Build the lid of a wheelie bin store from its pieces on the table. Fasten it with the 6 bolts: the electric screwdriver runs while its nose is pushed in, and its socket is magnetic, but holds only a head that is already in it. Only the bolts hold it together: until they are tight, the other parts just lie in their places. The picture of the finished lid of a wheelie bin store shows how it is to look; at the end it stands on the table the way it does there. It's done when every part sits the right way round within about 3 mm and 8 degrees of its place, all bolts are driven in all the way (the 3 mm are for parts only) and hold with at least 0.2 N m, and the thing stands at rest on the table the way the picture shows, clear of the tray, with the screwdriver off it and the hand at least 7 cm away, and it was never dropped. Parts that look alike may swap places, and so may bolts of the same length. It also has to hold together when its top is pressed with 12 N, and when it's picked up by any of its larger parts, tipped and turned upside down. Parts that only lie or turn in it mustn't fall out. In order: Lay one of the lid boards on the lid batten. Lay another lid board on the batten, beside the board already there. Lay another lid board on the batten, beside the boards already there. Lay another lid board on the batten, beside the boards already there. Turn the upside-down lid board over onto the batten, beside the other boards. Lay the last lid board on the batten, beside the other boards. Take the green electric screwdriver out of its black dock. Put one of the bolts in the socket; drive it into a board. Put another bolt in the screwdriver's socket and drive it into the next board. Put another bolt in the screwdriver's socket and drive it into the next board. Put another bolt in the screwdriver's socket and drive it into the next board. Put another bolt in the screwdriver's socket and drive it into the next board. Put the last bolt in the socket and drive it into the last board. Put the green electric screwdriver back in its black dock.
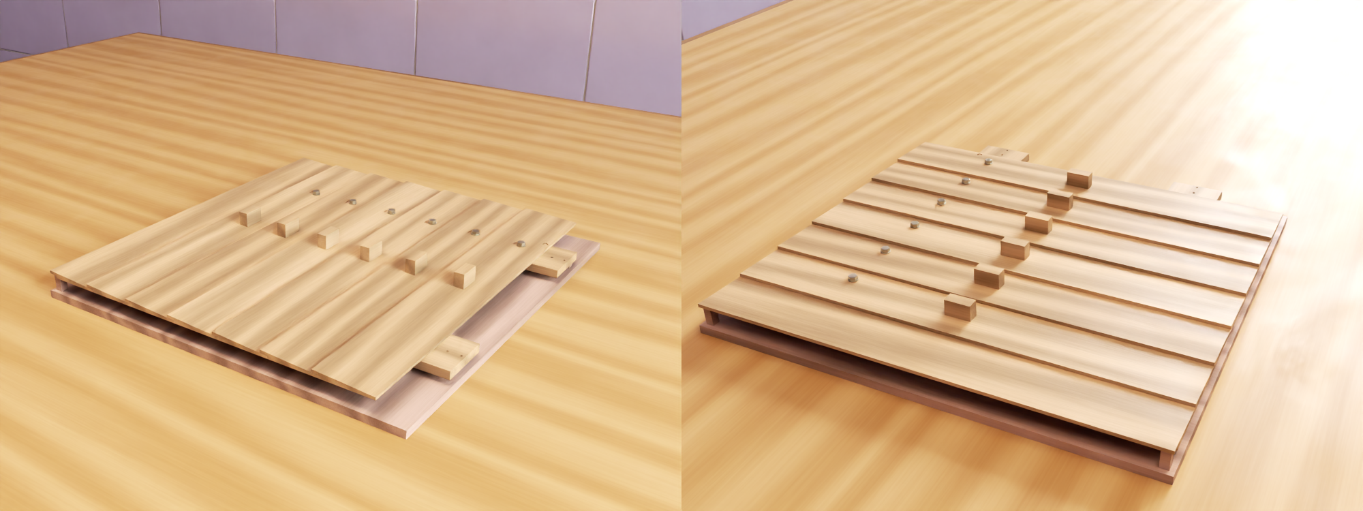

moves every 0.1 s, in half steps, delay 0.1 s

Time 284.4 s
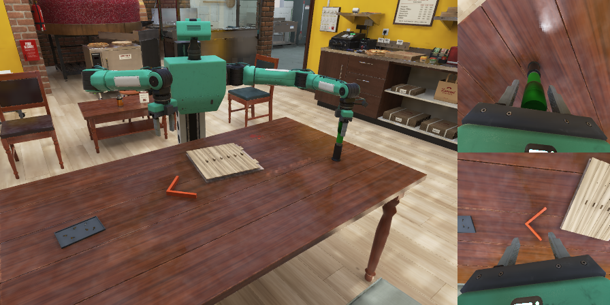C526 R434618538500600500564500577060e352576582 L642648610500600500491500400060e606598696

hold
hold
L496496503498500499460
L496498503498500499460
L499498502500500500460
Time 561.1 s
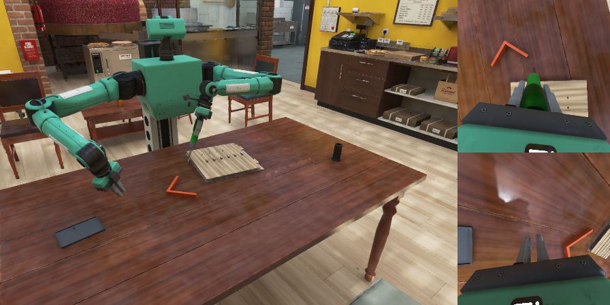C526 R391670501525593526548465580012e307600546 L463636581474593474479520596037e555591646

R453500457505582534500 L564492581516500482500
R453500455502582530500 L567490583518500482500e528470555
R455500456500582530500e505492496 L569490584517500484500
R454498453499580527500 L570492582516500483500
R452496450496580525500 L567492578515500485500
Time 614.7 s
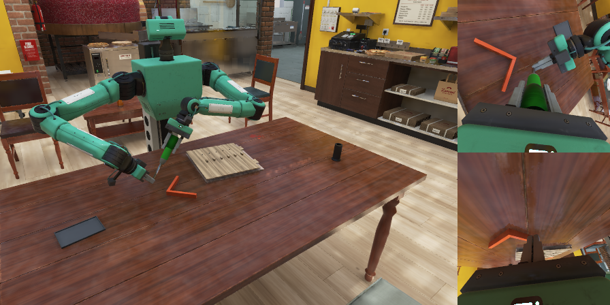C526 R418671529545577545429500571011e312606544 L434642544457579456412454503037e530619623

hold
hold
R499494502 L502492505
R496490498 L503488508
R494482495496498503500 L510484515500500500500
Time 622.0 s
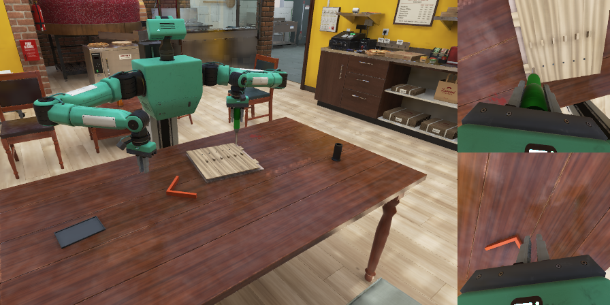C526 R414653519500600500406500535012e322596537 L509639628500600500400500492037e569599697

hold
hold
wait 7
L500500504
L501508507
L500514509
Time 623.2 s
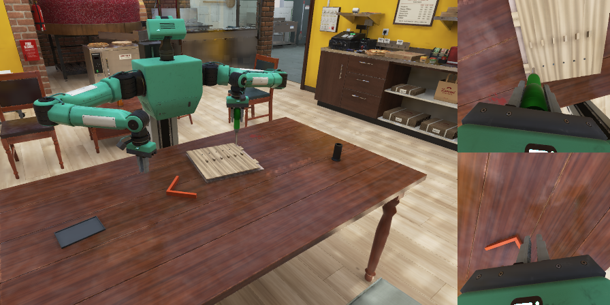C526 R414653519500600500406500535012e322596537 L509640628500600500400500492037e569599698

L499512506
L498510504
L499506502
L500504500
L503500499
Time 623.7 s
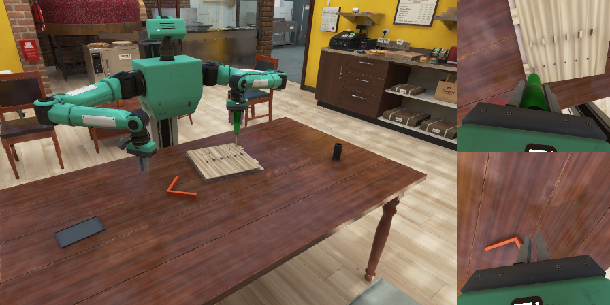C526 R414653519500600500406500535012e322596537 L509643629500600500400500492037e569601699

hold
L502496505
L498496508
L495498506
L492498503501500498500
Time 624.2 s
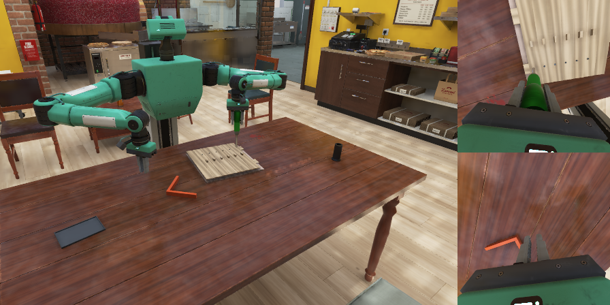C526 R414653519500600500406500535012e322596537 L509643629500600499400500492037e569601699

L493496496
L497496494
L505496496
L506498501
L505498507
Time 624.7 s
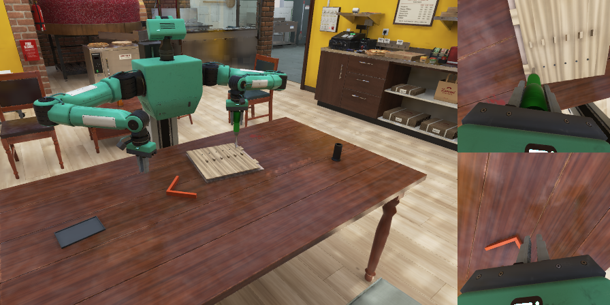C526 R414653519500600500406500535012e322596537 L509643628500600501400500492037e569601698

L503498508
L499498506
L495498504e500494496
L496500503
L498500499
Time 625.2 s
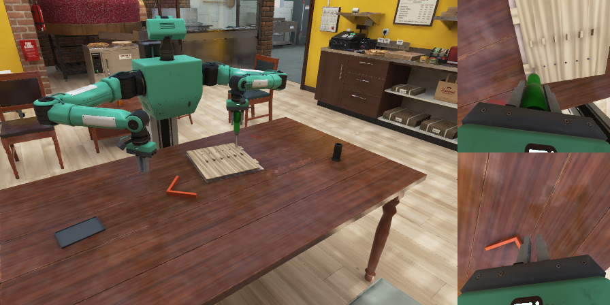C526 R414653519500600500406500535012e322595537 L509644629500600500400500492037e569600699

hold
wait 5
L499500502
L501504503
L501506503
L501508503
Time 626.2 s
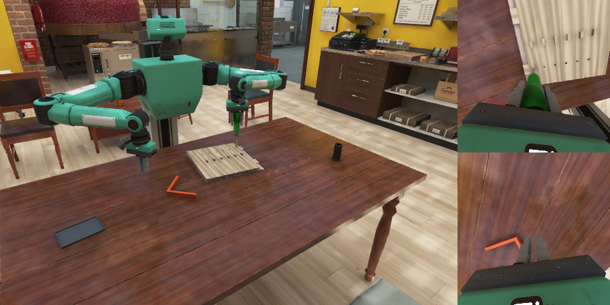C526 R414653519500600500406500535012e322595537 L509644629500600500400500492037e569601699

L499510502
L500510500
L500510500
hold
L499510502
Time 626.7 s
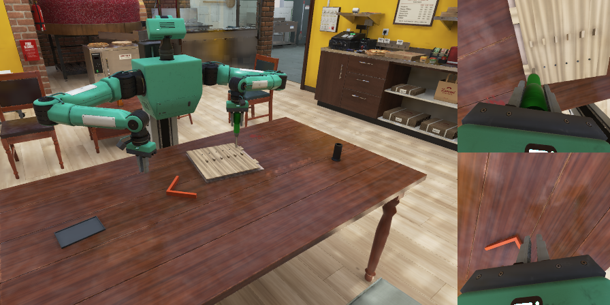C526 R414653519500600500406500535012e322595537 L509645628500600501400500492037e569601698

hold
hold
hold
L502510501
hold
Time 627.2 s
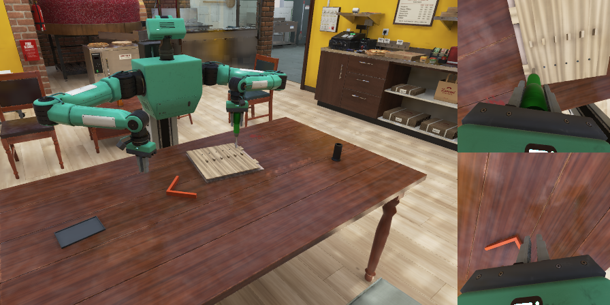C526 R414653519500600500406500535012e322595537 L509645628500600500400500492037e569601698

L501510503
hold
hold
L502510501
hold
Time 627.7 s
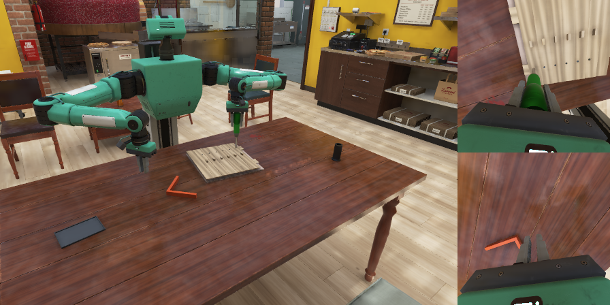C526 R414653519500600500406500535012e322595537 L509645628500600500400500492037e569601699

hold
hold
hold
L501508503
hold
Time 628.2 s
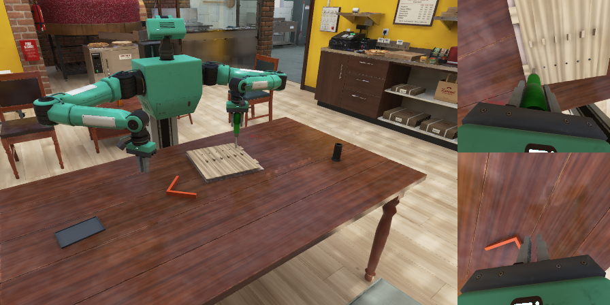C526 R414653519500600500406500535012e322595537 L509646628500600501400500492037e569602699

L501508503
L501510503
hold
hold
hold
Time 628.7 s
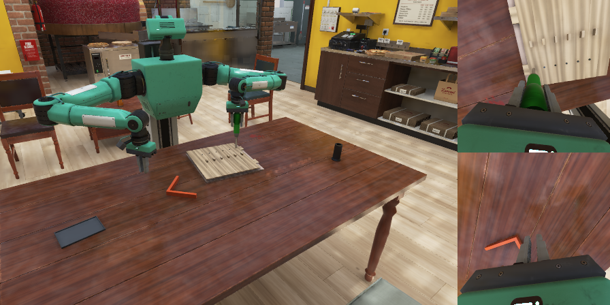C526 R414653519500600500406500535012e322595537 L509646628500600500400500492037e569602699

hold
hold
hold
hold
hold
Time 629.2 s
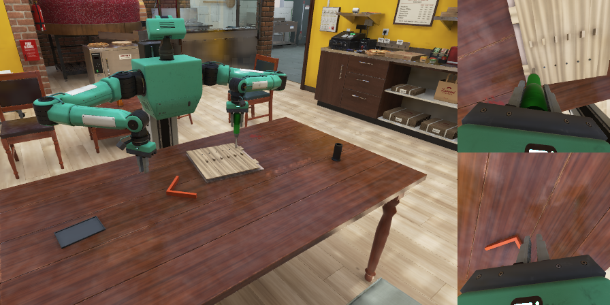C526 R414653519500600500406500535012e322595537 L509646628500600500400500492037e569602699

hold
hold
hold
hold
hold
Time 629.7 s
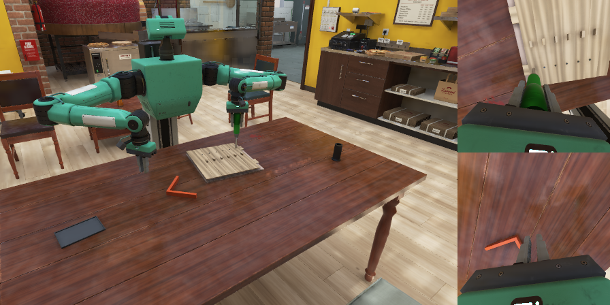C526 R414653519500600500406500535012e322595537 L509646628500600500400500492037e569602699

hold
hold
hold
L499504502
L501496503
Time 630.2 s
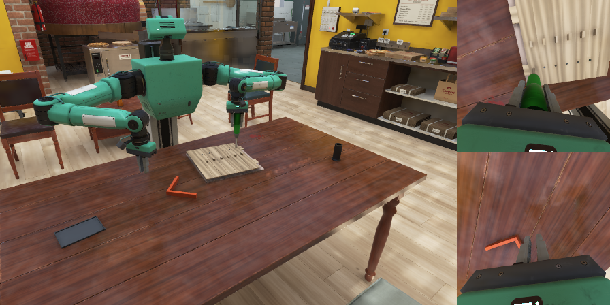C526 R414653519500600500406500535012e322595537 L509646628500600500400500492037e569602699

L501492503
L501494503
L501500503
L499508502
L499514502
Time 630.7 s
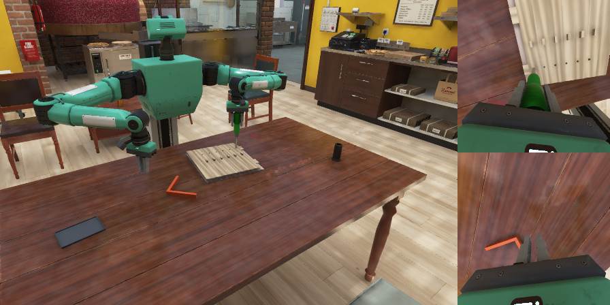C526 R414653519500600500406500535012e322595537 L509645629499600500400499492037e569602699

hold
hold
hold
hold
hold
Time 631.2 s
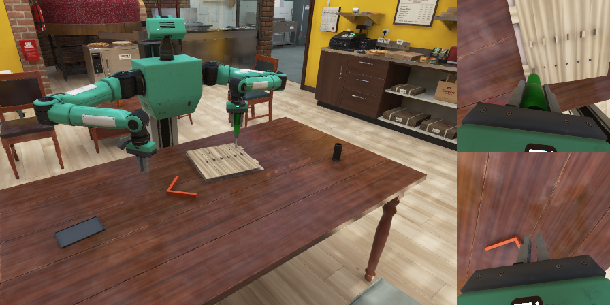C526 R414653519500600500406500535012e322595537 L509646628500600500400500492037e569602699

hold
hold
hold
hold
hold
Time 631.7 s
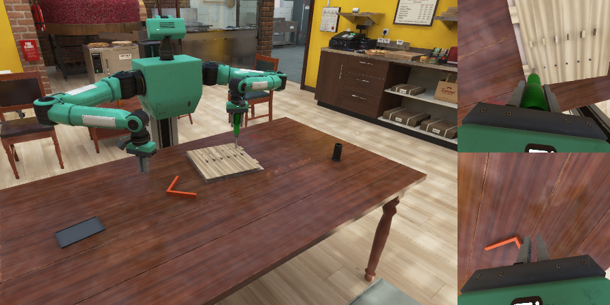C526 R414653519500600500406500535012e322595537 L509646628500600500400500492037e569602699

hold
hold
hold
hold
hold
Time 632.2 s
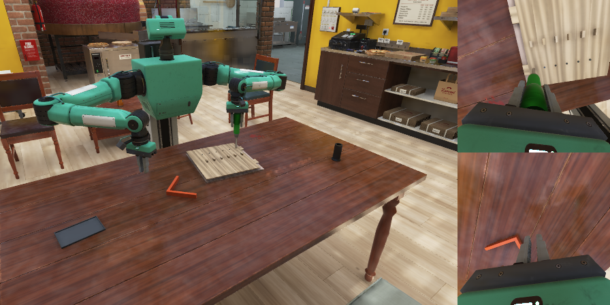C526 R414653519500600500406500535012e322595537 L509646628500600500400500492037e569602699

hold
hold
hold
hold
hold
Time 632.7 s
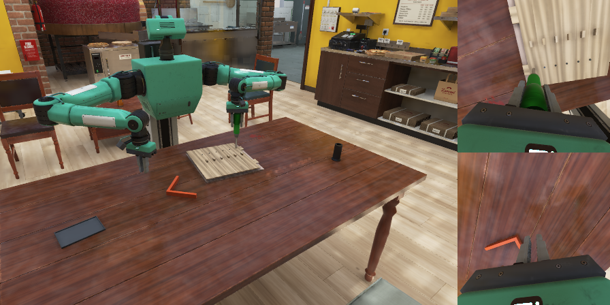C526 R414653519500600500406500535012e322595537 L509646628500600500400500492037e569602699

hold
hold
hold
hold
hold
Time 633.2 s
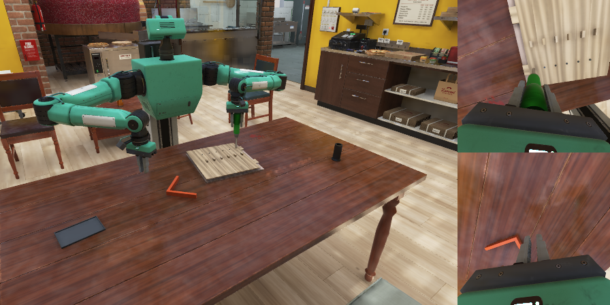C526 R414653519500600500406500535012e322595537 L509646628500600500400500492037e569602699

hold
hold
hold
hold
hold
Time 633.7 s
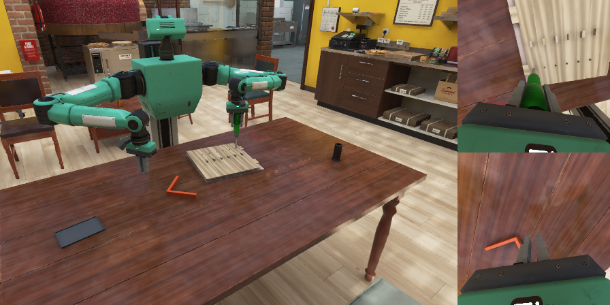C526 R414653519500600500406500535012e322595537 L509646628500600500400500492037e569602699

hold
hold
hold
hold
hold
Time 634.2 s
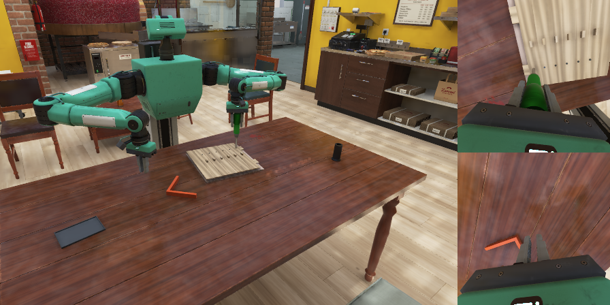C526 R414653519500600500406500535012e322595537 L509646628500600500400500492037e569602699

hold
hold
hold
hold
hold
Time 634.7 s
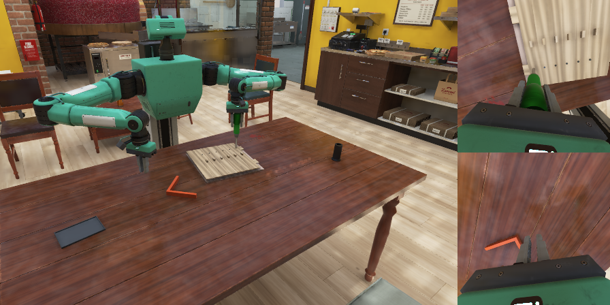C526 R414653519500600500406500535012e322595537 L509646628500600500400500492037e569602699

hold
hold
hold
hold
hold
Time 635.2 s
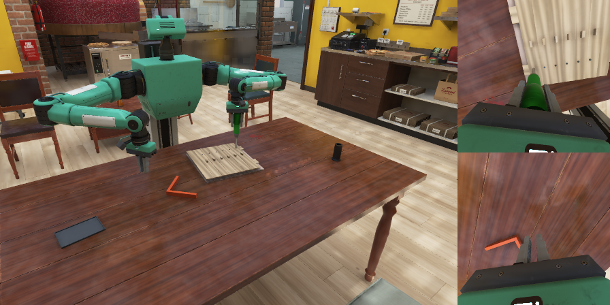C526 R414653519500600500406500535012e322595537 L509646628500600500400500492037e569602699

hold
hold
hold
hold
hold
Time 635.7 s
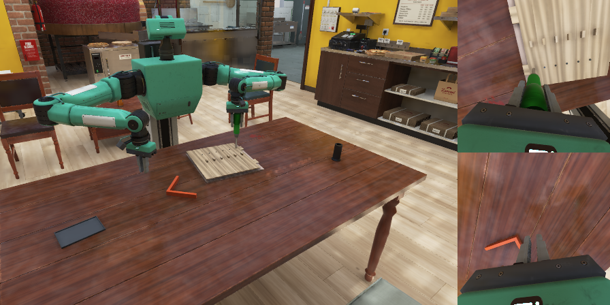C526 R414653519500600500406500535012e322595537 L509646628500600500400500492037e569602699

hold
hold
hold
hold
hold
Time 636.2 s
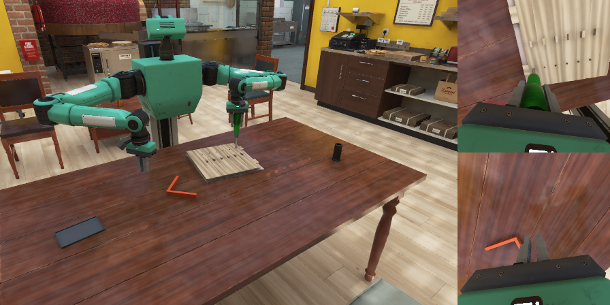C526 R414653519500600500406500535012e322595537 L509646628500600500400500492037e569602699

hold
hold
hold
hold
hold
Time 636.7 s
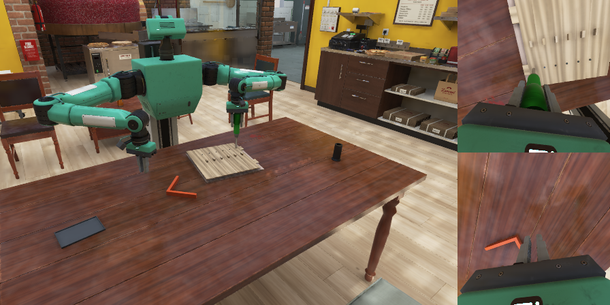C526 R414653519500600500406500535012e322595537 L509646628500600500400500492037e569602699

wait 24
L501502503
L499496502
L499496502500496500500
L501496503500492500500
L501490503
L501482503
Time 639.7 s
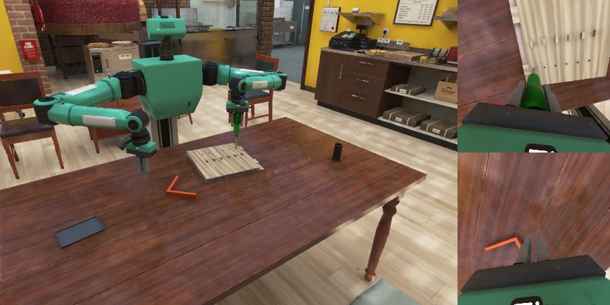C526 R414653519500600500406500535012e322595537 L509645628499600500401499488037e569601699

L501464503
L501452503
L511442501
L522438500
L540432501
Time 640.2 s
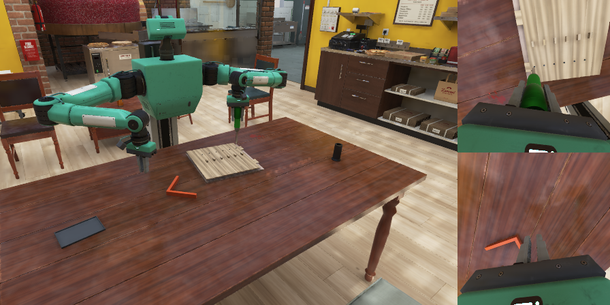C526 R414653519500600500406500535012e322595537 L511635629500600500401500488037e569596699

L555432502
L572438501
L581444500
L589452502
L596456503499502497500
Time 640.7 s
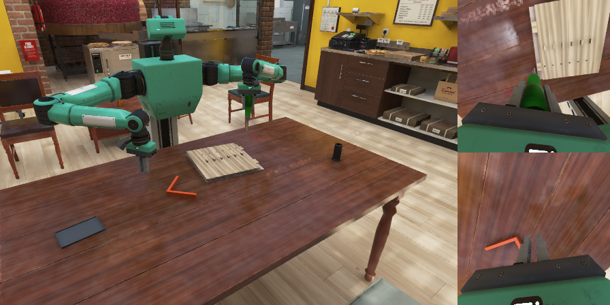C526 R414653519500600500406500535012e322595537 L528619629499600500401499488037e569591709

L600460503e497488532
Re503506499 L602464499
L603472498
L603480498
L605482499501502498500
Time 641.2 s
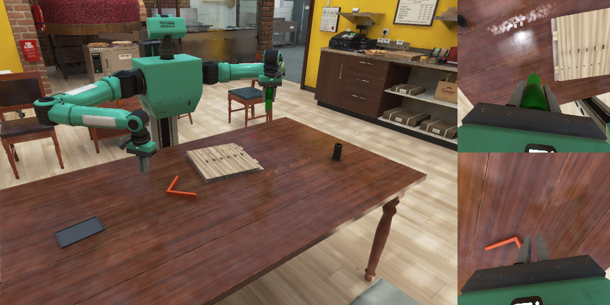C526 R414653519500600500406500535012e322596537 L554611629500600500401500489037e568589715

L605482499e499486502
L603484498
L602488499
L602492499498502499500
L605496499e502492479
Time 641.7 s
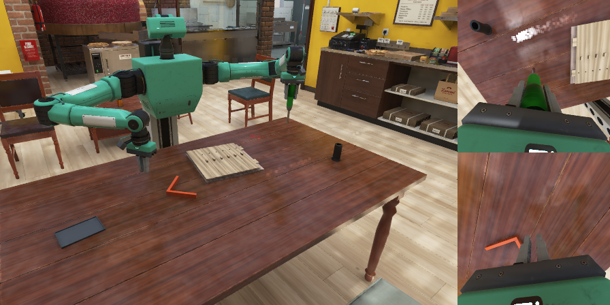C526 R414653519500600500406500535012e322596537 L582608630499600500400499490037e568587714

L605498499
L604500500
L599502500
L594506502
L583510501502502496500
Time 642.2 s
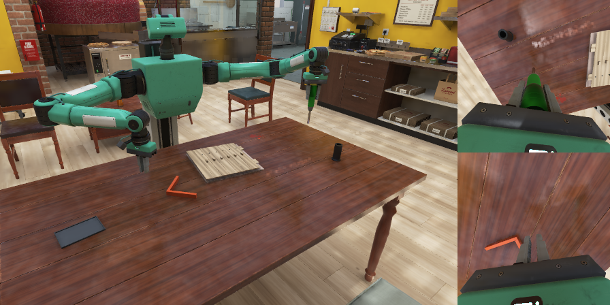C526 R414653519500600500406500535012e322596537 L609609630499600500400499491037e569586707

L572510500
L554510497
L540512496
L524510497
L512506499
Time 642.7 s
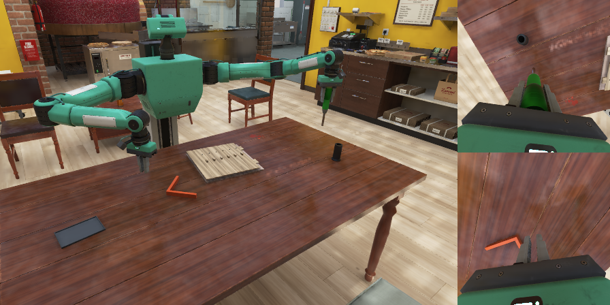C526 R414653519500600500406500535012e322596537 L625612630500600500400500492037e569585699

L503502499
hold
hold
hold
hold
B499502498
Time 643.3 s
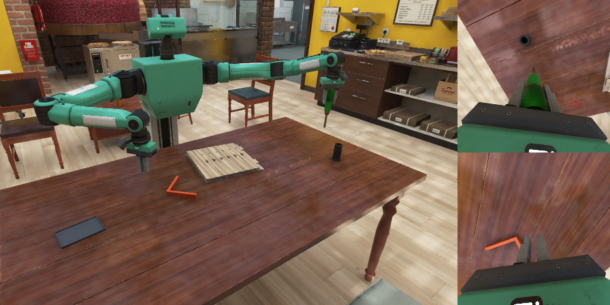C526 R414653519500600500406500535012e322596537 L626614630500600501400500492037e569586699

B497511491
B494525480
B490539469
B487550460
B486557454
